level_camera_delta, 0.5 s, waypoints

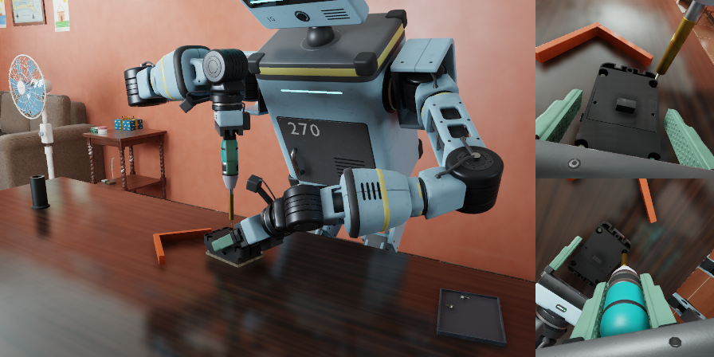R -82 231 1019, 2 100 0, -19 0 98, 35. L -68 375 965, -63 50 59, 68 0 73, 92. Base. Camera 414, 0 25 97, 100 1 0

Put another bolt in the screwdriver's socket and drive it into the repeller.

R500499500500500500465 L500500500500500500472
